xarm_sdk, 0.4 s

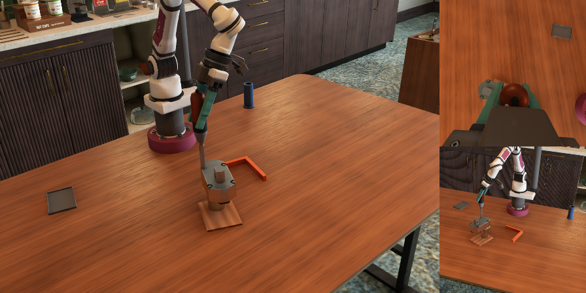R 401 -151 278, -8 -42 -90, -98 17 0, 36. Camera 1208 -676 737, -70 52 -49, 61 79 -5
arm.set_servo_cartesian([400.7, -150.6, 277.5, 179.9, -25.4, -99.9])
arm.set_gripper_position(384)

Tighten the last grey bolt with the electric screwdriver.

arm.set_servo_cartesian([400.7, -150.6, 273.9, 180.0, -25.2, -100.0])
arm.set_gripper_position(0)
